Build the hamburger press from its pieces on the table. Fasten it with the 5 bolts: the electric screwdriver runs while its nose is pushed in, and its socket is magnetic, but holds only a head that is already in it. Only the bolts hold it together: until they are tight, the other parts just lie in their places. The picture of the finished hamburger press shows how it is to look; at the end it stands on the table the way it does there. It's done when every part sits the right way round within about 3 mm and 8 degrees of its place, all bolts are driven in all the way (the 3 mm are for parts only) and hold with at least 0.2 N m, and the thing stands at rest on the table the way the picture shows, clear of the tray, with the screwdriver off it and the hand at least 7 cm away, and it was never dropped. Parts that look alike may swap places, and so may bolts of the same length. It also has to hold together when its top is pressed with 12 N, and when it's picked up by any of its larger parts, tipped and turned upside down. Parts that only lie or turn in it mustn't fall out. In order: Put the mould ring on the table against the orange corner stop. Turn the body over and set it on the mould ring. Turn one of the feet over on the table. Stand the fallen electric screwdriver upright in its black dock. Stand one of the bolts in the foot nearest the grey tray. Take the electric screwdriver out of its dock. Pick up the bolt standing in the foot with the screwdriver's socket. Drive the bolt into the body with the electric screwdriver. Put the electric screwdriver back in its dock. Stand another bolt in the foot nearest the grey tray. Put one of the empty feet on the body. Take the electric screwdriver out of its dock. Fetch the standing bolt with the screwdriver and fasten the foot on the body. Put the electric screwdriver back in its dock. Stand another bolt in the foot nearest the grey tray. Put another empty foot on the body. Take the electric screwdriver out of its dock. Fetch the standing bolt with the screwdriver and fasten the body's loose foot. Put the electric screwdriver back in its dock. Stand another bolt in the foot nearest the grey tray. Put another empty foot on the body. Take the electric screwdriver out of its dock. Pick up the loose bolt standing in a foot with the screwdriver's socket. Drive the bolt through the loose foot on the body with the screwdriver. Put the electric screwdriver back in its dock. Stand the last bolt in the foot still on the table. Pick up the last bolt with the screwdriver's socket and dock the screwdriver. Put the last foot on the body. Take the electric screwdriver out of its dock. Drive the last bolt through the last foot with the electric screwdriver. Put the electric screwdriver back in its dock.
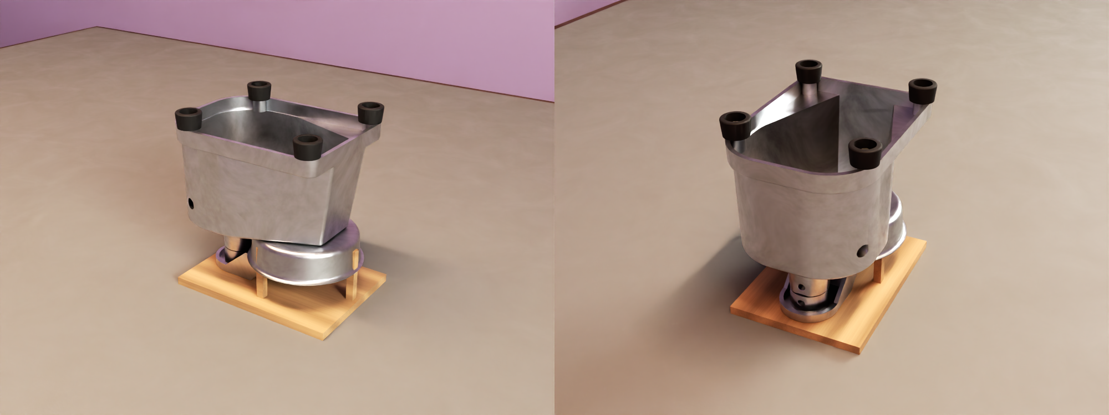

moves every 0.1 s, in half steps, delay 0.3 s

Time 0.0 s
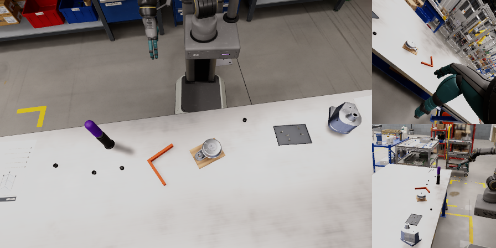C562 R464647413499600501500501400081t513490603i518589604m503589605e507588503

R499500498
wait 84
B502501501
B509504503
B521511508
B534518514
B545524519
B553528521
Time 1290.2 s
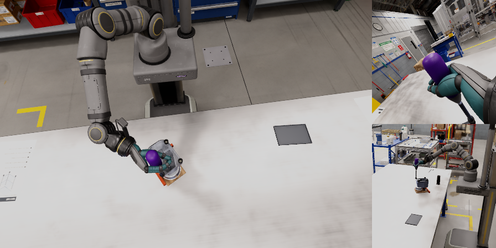C562 R481648297596524516515505401000t513538603i517550603m504542603e431598383

hold
R498500501
R498502501
hold
R498502501
R498504501
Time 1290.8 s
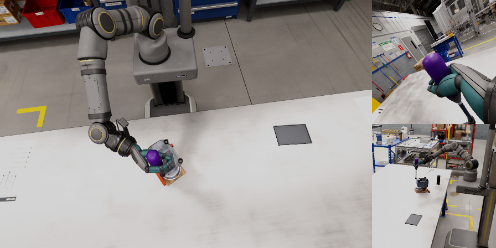C562 R481648297596524516515505401000t513538603i517550603m504542603e431598383

R500498500
hold
hold
R500498500
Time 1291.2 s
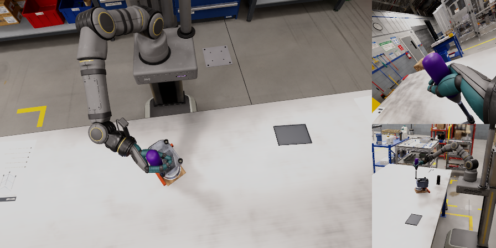C562 R481648297596524516515505401000t513538603i517550603m504542603e431598383

hold
hold
hold
R500496500
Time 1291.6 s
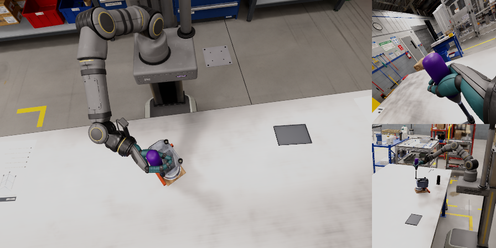C562 R481648297596524516515505401000t513538603i517550603m504542603e431598383

R500490500
R500482500
R498474501
R498470501
R498472501
R500478500
hold
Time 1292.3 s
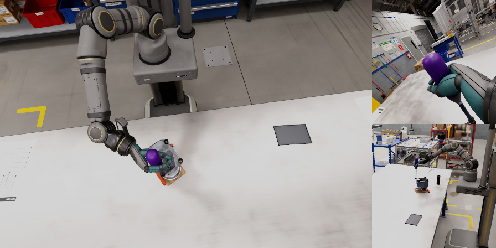C562 R481646297596524516515505401000t513538603i517550603m504542603e431597384

hold
R500496500
hold
hold
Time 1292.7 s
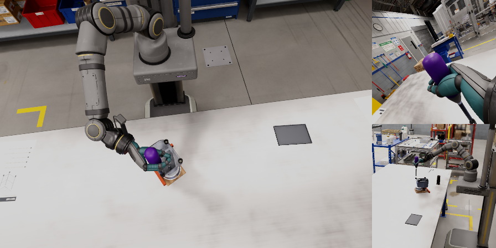C562 R481643297596524516515505401000t513538603i517550603m504542603e432595385

hold
hold
hold
hold
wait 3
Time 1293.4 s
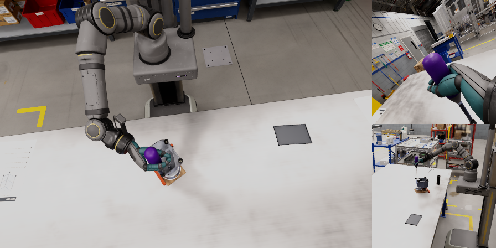C562 R481642297596524516515505401000t513538603i517550603m504542603e432595385

hold
hold
hold
hold
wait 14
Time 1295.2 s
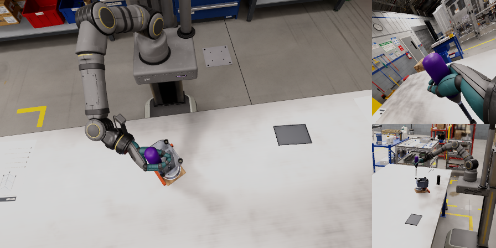C562 R481642297596524516515505401000t513538603i517550603m504542603e432595385

hold
hold
hold
hold
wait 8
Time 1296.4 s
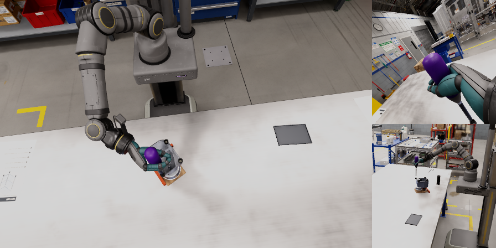C562 R481642297596524516515505401000t513538603i517550603m504542603e432595385

hold
hold
hold
hold
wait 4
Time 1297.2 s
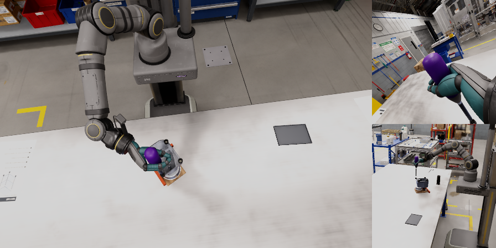C562 R481642297596524516515505401000t513538603i517550603m504542603e432595385

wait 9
Rt500506498
hold
hold
hold
hold
hold
hold
hold
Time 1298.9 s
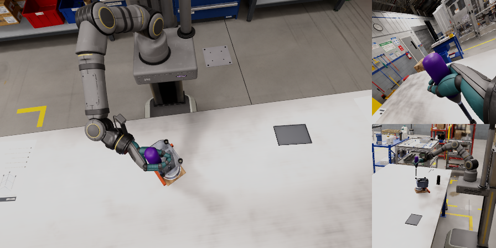C562 R481642297596524516515505401000t513538603i517550603m504542603e432595385

hold
hold
hold
Rm500499499
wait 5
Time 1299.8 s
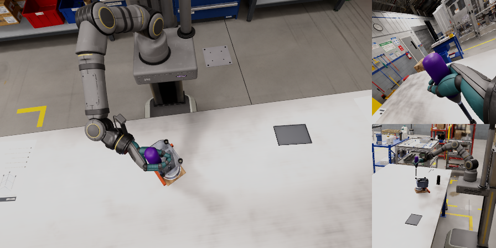C562 R481642297596524516515505401000t513539603i517550603m503543603e432595385

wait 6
Rm500499500
hold
hold
Rt501506498
hold
hold
hold
hold
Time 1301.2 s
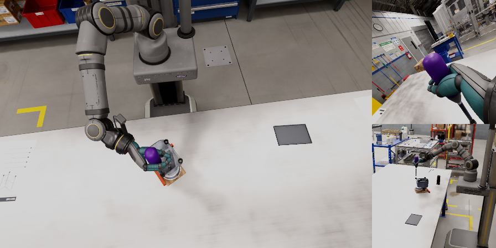C562 R481642297596524516515505401000t513539603i517550603m503543604e432595385

hold
Rt500506498
hold
Rm500498499
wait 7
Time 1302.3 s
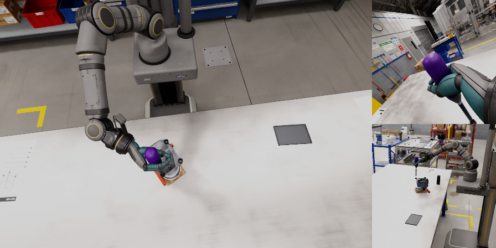C562 R481642297596524516515505401000t513539603i517550603m503543603e432595385

hold
hold
hold
hold
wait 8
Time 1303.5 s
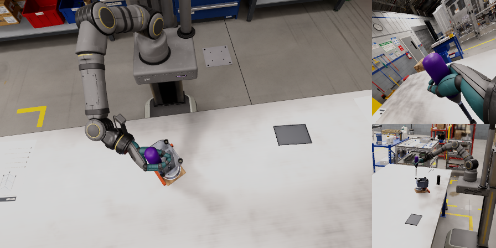C562 R481642297596524516515505401000t513539603i517550603m503543603e432595385

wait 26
Rt499506498
hold
hold
Rt500506498
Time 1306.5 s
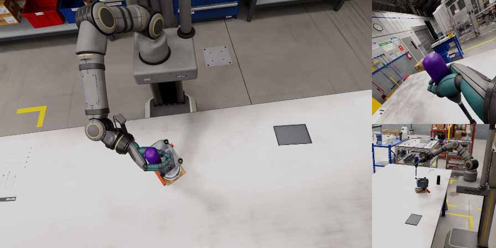C562 R481642297596524516515505401000t513539603i517550603m503543603e432595385

hold
hold
hold
hold
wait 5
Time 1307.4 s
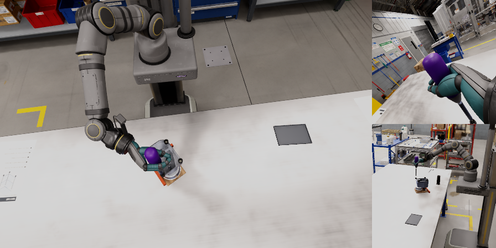C562 R481642297596524516515505401000t512539603i517550603m503543603e432595385

hold
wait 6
Rt501506498
hold
hold
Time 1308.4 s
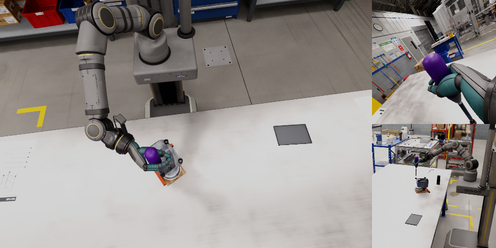C562 R481642297596524516515505401000t512539603i517550603m503543603e432595385

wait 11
Ri500497499
hold
hold
hold
Rt500506498
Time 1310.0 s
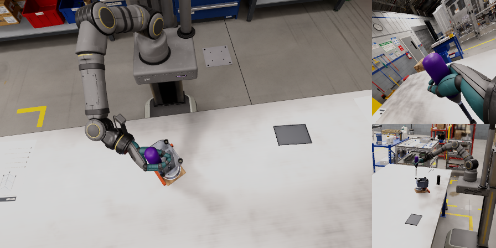C562 R481642297596524516515505401000t513539603i517550603m503543603e432595385

hold
hold
hold
hold
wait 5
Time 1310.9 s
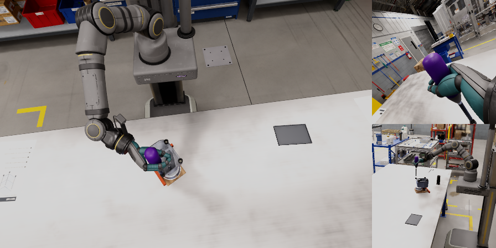C562 R481642297596524516515505401000t513539603i517550603m503543603e432595385

hold
hold
hold
hold
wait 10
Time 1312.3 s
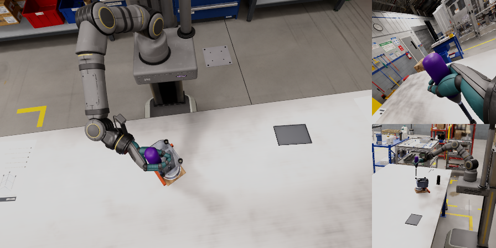C562 R481642297596524516515505401000t513539603i517550603m503543603e432595385

hold
hold
hold
hold
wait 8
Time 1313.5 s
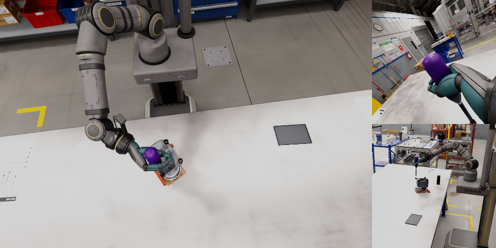C562 R481642297596524516515505401000t513539603i517550603m503543603e432595385

hold
hold
hold
hold
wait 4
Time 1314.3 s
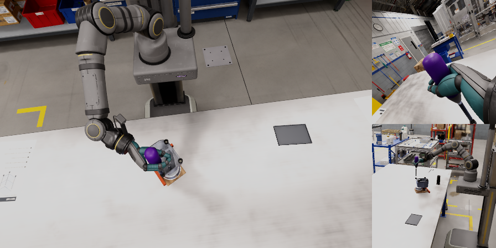C562 R481642297596524516515505401000t513539603i517550603m503543603e432595385

hold
hold
hold
hold
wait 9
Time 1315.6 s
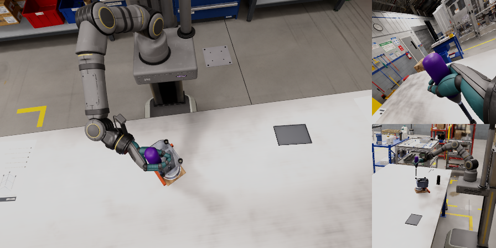C562 R481642297596524516515505401000t513539603i517550603m503543603e432595385

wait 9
R499502498501500502500
R501506497503500501500
R501512497m501498499
R499514498503500501500
R498514501
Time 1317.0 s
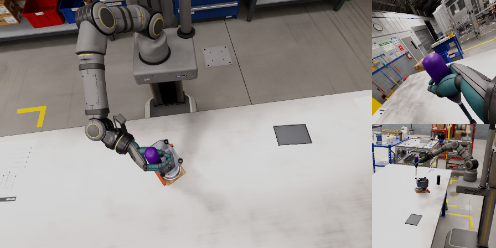C562 R481642297596524516515505401000t513539603i517550603m503543603e432595385

R496512502
hold
hold
hold
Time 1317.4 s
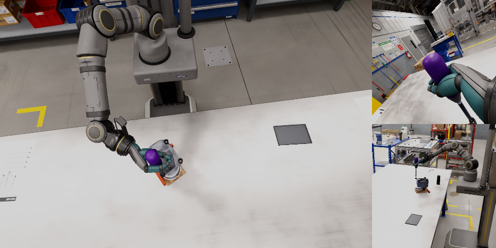C562 R481645296596524517515507401000t513539603i517550603m504543603e432596384

hold
R500498500
hold
hold
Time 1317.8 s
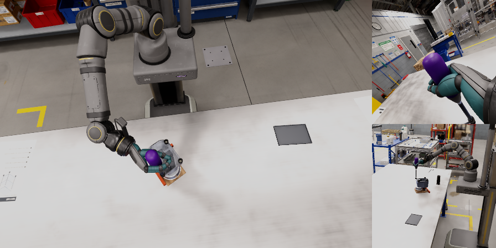C562 R481646296596524517515507401000t513539603i517550603m504543603e432597383

hold
hold
hold
hold
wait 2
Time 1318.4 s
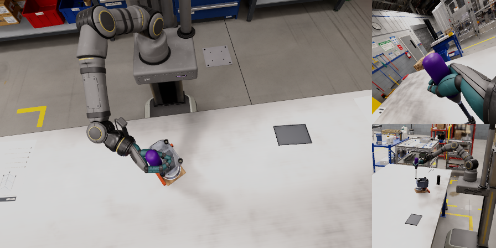C562 R481646296596524517515507401000t513539603i517550603m504543603e432597383

hold
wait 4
Rm500497499
hold
hold
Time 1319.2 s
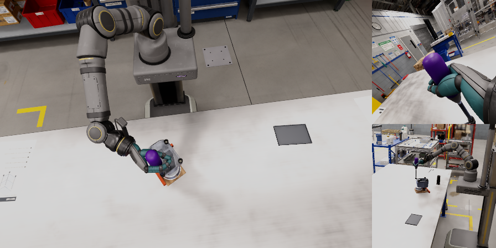C562 R481646296596524517515507401000t513539603i517550603m504543603e432597383

hold
hold
hold
hold
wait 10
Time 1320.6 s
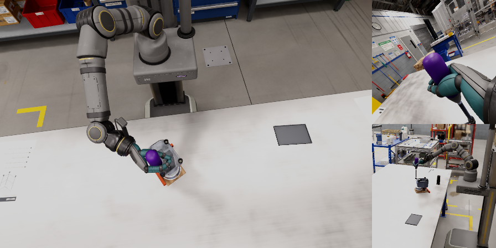C562 R481646296596524517515507401000t513539603i517550603m504542603e432597383

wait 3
Rt501506498
hold
hold
Ri500498500
hold
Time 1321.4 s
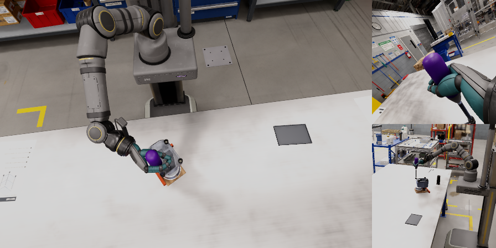C562 R481646296596524517515507401000t513539603i517550603m504542603e432597383

hold
Rt500506498i500497499
hold
hold
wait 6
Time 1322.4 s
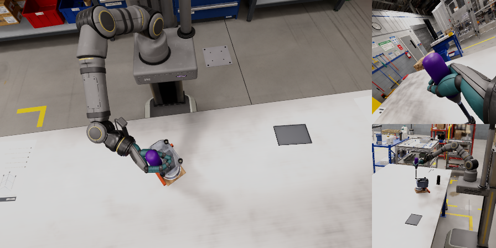C562 R481646296596524517515507401000t513539603i518550603m504542603e432597383

hold
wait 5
Rt499506498
hold
hold
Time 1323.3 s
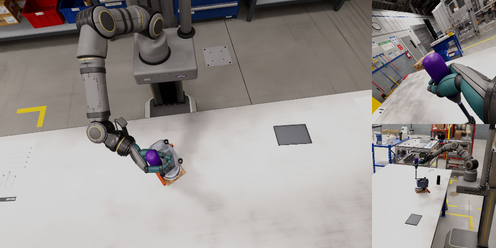C562 R481646296596524517515507401000t513539603i518550603m504542603e432597383

hold
hold
hold
hold
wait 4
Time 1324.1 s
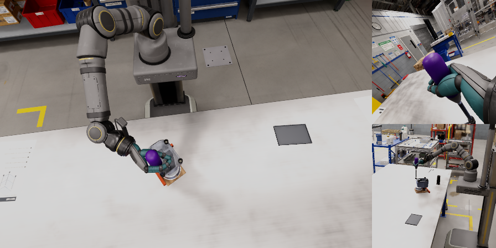C562 R481646296596524517515507401000t513538603i518550603m504542603e432597383

hold
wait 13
Rt500507498
hold
hold
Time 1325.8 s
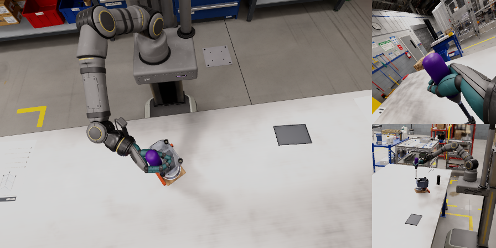C562 R481646296596524517515507401000t513538603i518550603m504542603e432597383

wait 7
R497498499
hold
hold
hold
hold
hold
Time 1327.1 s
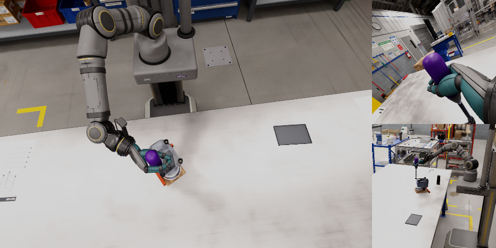C562 R481646296596524517515507401000t513538603i518550603m504542603e432597383

Ri500498500
hold
hold
hold
hold
Ri500496499m500498499
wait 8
Rt501507498
hold
hold
hold
hold
hold
hold
Rm500499499
hold
hold
hold
hold
hold
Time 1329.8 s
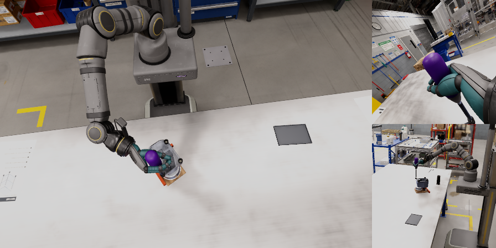C562 R481646296596524517515507401000t513538604i518551604m504542603e432597383

hold
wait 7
Rt500508497m500499500
hold
hold
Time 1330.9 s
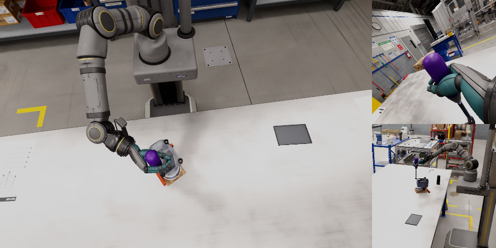C562 R481646296596524517515507401000t513538604i518551604m504542603e432597383

Rt500506498m500498499
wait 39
Rm500499500
hold
hold
Rm500498499
hold
hold
Ri499496499
hold
hold
hold
R500498500
R502498499
hold
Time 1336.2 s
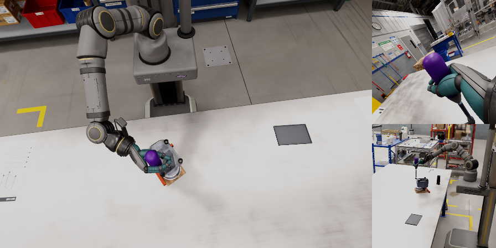C562 R481646296596524517515507401000t513539603i517550604m503543603e432597383

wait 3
R500500500
hold
R500502500
hold
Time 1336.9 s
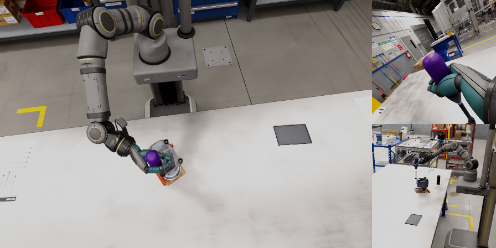C562 R481646296596524517515507401000t513539603i517550604m503543603e432597383

R498502501
R498502501
R498502501
R498502501
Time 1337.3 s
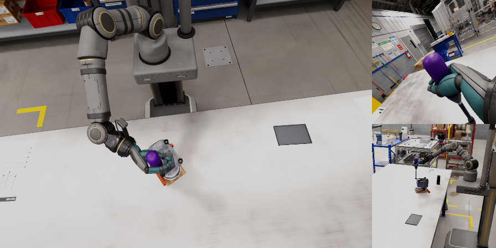C562 R481646296596524517515507401000t513539603i517550604m503543603e432597383

hold
R496500502
R496498502
Rt499506498
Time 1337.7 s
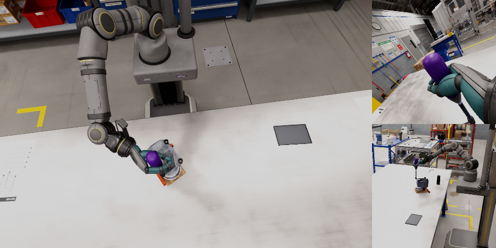C562 R481647296596524517515507401000t513539603i517550604m503543603e432598383

hold
R498498501
R498500501t500506498
R500502500
R500502500
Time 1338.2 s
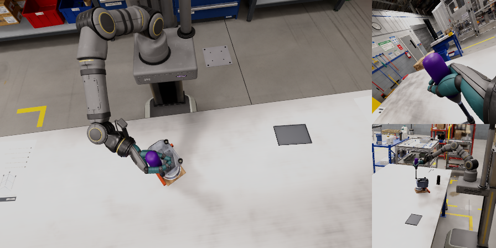C562 R481647296596524517515507401000t512539603i517550604m503543603e432598383

R500502500
R498502501
R498502501
hold
R500498500
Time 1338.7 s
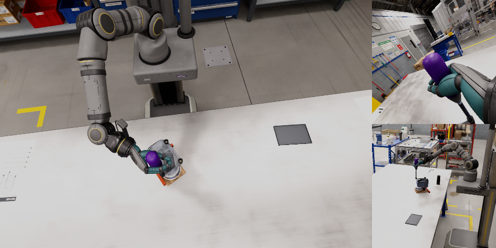C562 R481648296596524517515507401000t513539603i517550604m503543603e431598383

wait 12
R498500501
R498504501
R498508501499500498500
R498512501
R498512501
hold
